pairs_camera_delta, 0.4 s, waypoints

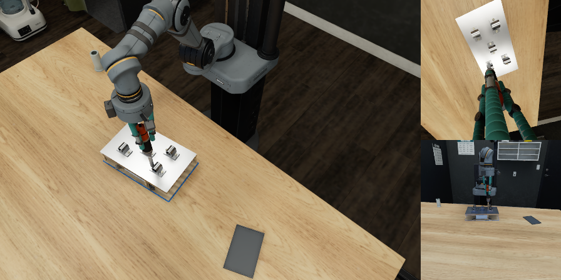R -201 -3 1010, 2 58 82, 21 -80 56, 33. Base. Camera 1080, 0 -56 -83

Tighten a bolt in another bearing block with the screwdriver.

position x=+0 y=+2 z=+4 rotation rx=+0.2 ry=+0.0 rz=+0.0 grip=-33
